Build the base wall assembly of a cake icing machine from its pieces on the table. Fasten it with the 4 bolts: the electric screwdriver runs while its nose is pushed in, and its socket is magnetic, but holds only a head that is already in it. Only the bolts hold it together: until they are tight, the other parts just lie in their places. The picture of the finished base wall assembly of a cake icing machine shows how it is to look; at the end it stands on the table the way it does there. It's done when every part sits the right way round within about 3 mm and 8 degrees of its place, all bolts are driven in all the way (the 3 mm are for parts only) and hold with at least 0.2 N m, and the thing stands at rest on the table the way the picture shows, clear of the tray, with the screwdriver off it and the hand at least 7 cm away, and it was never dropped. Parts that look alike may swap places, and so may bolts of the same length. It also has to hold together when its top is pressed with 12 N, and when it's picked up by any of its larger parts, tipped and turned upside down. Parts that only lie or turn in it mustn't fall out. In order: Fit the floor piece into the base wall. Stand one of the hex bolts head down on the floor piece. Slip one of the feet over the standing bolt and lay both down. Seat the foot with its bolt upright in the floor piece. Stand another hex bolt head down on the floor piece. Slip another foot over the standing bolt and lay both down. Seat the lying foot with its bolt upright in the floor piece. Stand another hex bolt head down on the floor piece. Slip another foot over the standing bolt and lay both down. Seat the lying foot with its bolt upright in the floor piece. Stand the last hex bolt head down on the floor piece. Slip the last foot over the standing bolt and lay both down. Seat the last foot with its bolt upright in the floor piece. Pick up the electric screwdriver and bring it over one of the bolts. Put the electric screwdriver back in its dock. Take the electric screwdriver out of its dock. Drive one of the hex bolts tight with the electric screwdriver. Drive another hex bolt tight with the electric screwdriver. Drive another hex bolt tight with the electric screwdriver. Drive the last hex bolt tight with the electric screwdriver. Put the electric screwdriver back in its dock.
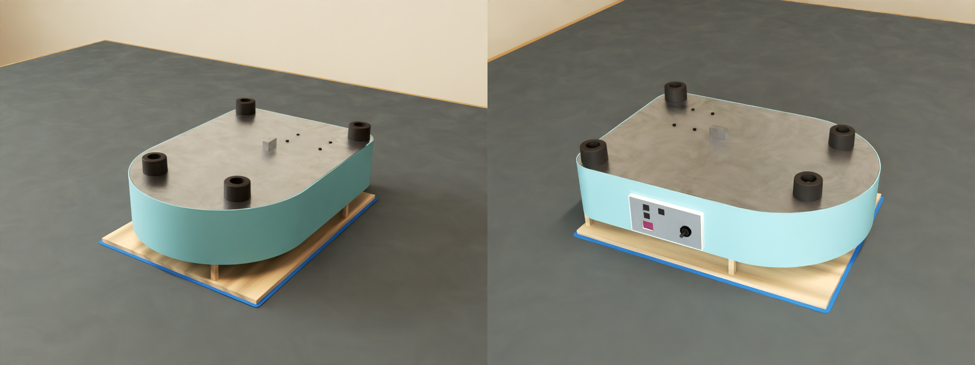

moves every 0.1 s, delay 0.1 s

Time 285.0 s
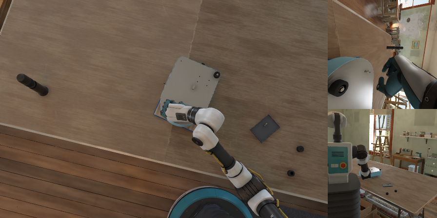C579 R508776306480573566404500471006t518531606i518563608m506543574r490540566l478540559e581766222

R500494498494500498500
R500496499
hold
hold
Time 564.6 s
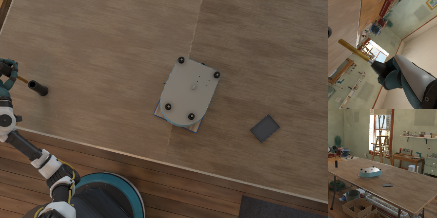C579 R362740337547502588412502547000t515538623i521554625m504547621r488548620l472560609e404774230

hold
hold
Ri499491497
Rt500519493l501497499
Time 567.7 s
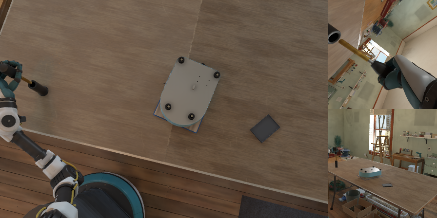C579 R364745337548502588412502548000t515539623i521554624m504547621r488547619l473560608e407775230

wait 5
Rt501518493
hold
hold
hold
hold
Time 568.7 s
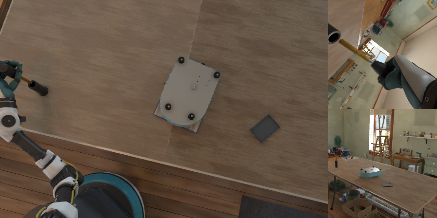C579 R364745337548502588412502548000t516539622i521554624m504547621r488547619l473560608e407775230

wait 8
Rr500498499
hold
hold
hold
hold
hold
hold
hold
R501501497
R501507496499500499500
R501516496
R500523498499500499500
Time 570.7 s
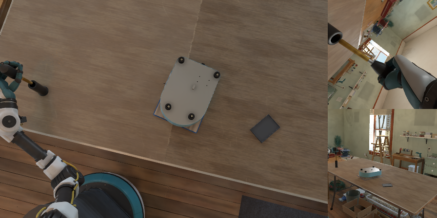C579 R364747337548502588412503548000t516539622i521554624m504547621r488547619l473560608e407776229

R500527499
R500528499
R500529498
R499528497
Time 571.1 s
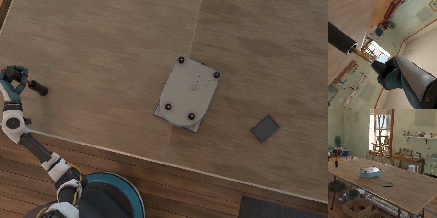C579 R364758336548502587412504548000t516539622i521554624m504547621r488547619l473560608e411777227

R499526497
R500521498
R501513499
hold
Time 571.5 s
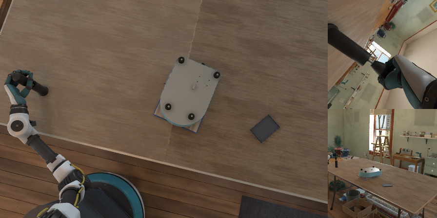C579 R364768336548502587412504548000t516539622i521554624m504547621r488547619l473560608e413778225

hold
hold
Ri500488495r501498499
Rt500518493
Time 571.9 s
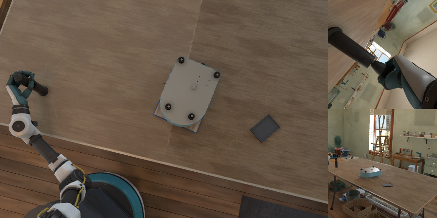C579 R364771336548502588412504548000t516539622i521554624m504547621r488547619l473560608e414778225

R500499499i499489496
R500501499i498493498
R500503499
R500503498i499490496
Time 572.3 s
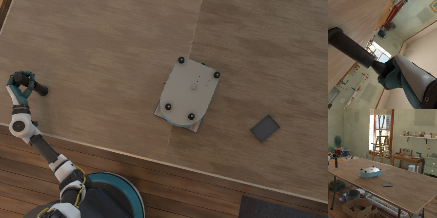C579 R364771336548502588412504548000t516539622i521553624m504547621r488547619l473560608e414778225

R500503498i499487495
R500503499t500517494
R500504499i499489496r500498499l500498499
R500504499
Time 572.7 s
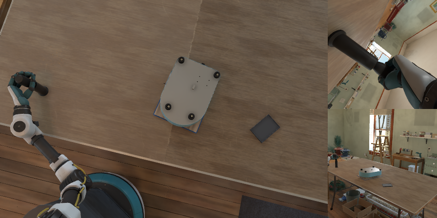C579 R364773336548502588412504548000t515540622i521553624m504547621r489546619l473560608e415778225

R500497498t501518493
Rr500499499
hold
hold
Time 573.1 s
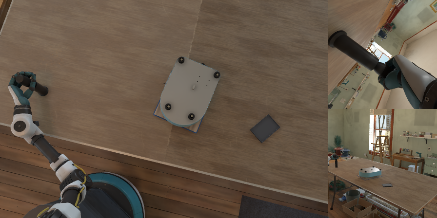C579 R364774336548503588412504548000t515540622i521553624m504547621r488546618l473559608e415778225

Ri500488495
hold
Rt501515494i499490496r501500500
Rt500507498i499496499r501500500
Rt499500500i499501500m500501500r500501500l500501500
Rt499497500i500503500m500503500r499502500l499503500
R499498498t499496500i500504500m500505500r499504500
